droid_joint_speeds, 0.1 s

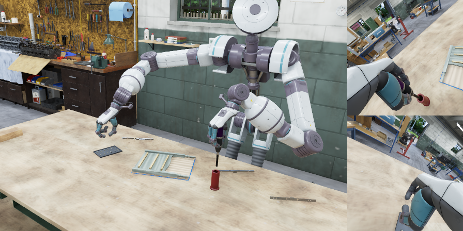R joints 73 74 -76 95 47 -49 58, 704 -556 903, 0 0 -100, 94 -34 0, 7, tips 24 39 133, 27 78 135, 9 54 93. L joints 48 28 -35 126 26 -103 35, 597 83 1010, -4 4 -100, -98 21 5, 23, tips 21 -31 152, 35 -75 154, 8 -76 155. Torso joints 526. Base. Camera 1833 665 1608, -78 -53 -33, -57 82 3

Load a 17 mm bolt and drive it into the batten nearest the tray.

[0.00, 0.00, 0.00, 0.00, 0.00, 0.00, 0.00, 0.94, 0.000, 0.000, 0.000, 0.000, 0.000, 0.000, 0.000, 0.000, 0.000, 0.03, -0.02, 0.02, 0.01, 0.04, -0.04, 0.00, 0.93, 0.000, 0.000, 0.000, 0.000, 0.000, 0.000, 0.000, 0.000, 0.000, 0.000, 0.000, 0.000, 0.00]
